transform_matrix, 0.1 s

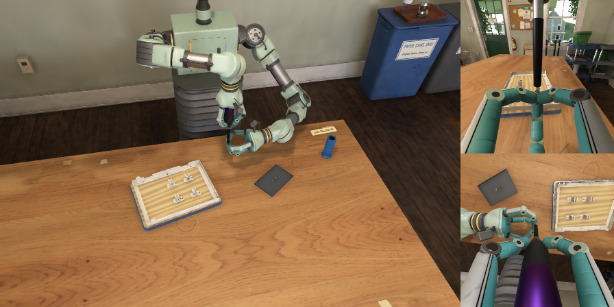R 505 14 291, 1 -3 -100, -33 -94 2, 24, tips 0 -22 145, 17 8 144, -17 8 144. L 506 11 155, 14 -99 -7, -85 -15 51, 0, tips 0 8 131, 7 -4 131, -6 -4 131. Base. Camera 1464 -190 1165, -67 15 -73, 20 98 2
right matrix: 0.944 -0.330 0.012 0.505 -0.329 -0.944 -0.028 0.014 0.021 0.022 -1.000 0.291; gripper: 0.024; thumb: 0.000 -0.022 0.145; index: 0.017 0.008 0.144; middle: -0.017 0.008 0.144
left matrix: 0.512 -0.848 0.139 0.506 0.011 -0.155 -0.988 0.011 0.859 0.507 -0.070 0.155; gripper: 0.000; thumb: 0.000 0.008 0.131; index: 0.007 -0.004 0.131; middle: -0.006 -0.004 0.131
base: 0.000 0.000 0.000

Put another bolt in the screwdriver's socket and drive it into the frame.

right matrix: 0.944 -0.330 0.012 0.505 -0.329 -0.944 -0.028 0.015 0.021 0.022 -1.000 0.288; gripper: 0.009; thumb: 0.002 0.004 0.130; index: -0.014 -0.013 0.117; middle: 0.006 -0.005 0.129
left matrix: 0.512 -0.847 0.139 0.506 0.013 -0.154 -0.988 0.011 0.859 0.508 -0.068 0.155; thumb: 0.000 0.007 0.130; index: 0.004 -0.002 0.129; middle: -0.005 -0.003 0.130
base: 0.000 0.000 -0.001
